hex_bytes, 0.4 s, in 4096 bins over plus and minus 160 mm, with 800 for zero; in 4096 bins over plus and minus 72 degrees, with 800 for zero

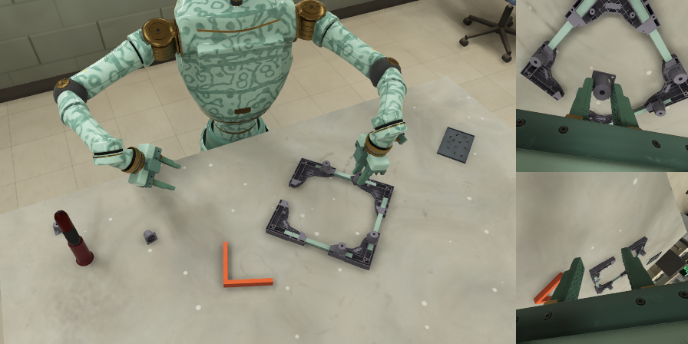R -241 944 812, 64 73 24, 21 -46 86, 53. L 291 951 821, -18 98 4, 21 8 -97, 26. Base. Camera 1086, 0 75 66, 100 0 0

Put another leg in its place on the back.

B675C55B78F38CC92F84CB8F9869387E18D7B32DB0800800800
